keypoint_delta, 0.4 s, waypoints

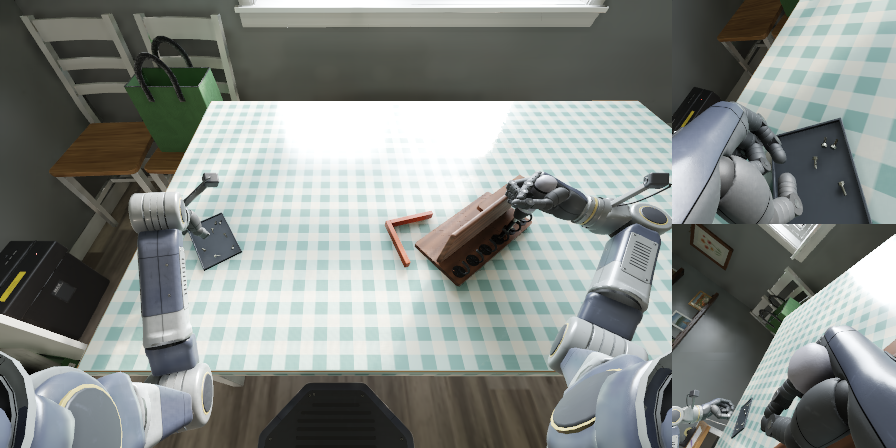R 353 413 386, -98 -1 -20, -20 1 98, 0, tips 15 22 124, 21 27 114, 7 42 75, -10 38 74, -22 37 73. L -332 555 395, 15 98 11, 74 -4 -67, 3, tips 18 -33 107, 18 -60 107, 6 -44 74, -10 -40 66, -21 -39 59. Base. Head 0 53. Camera 597, 0 80 60, 100 0 0

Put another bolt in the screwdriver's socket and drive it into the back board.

R500499500500501500500501500t509526492i503485486m500500496r500502492l501503487 L517499503476502527474500503t500500500i500501500m499500500r500500499l500500500 B500500500
